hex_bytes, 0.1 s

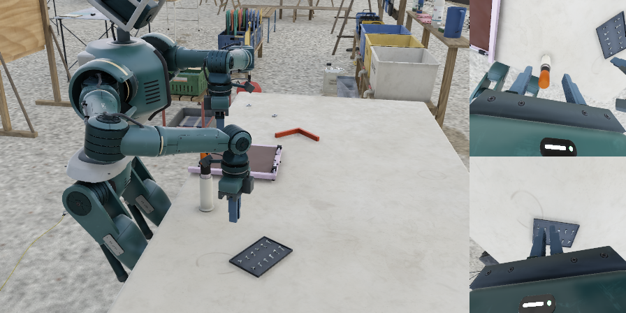R 4 625 1031, 0 100 0, 33 0 94, 9. L -38 493 1263, 1 100 0, 3 0 -100, 60. Base. Camera 738, 0 41 91, 100 -1 0

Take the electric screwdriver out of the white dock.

7BB88B8717F87FD920E9978081081580180C8A8745800800800
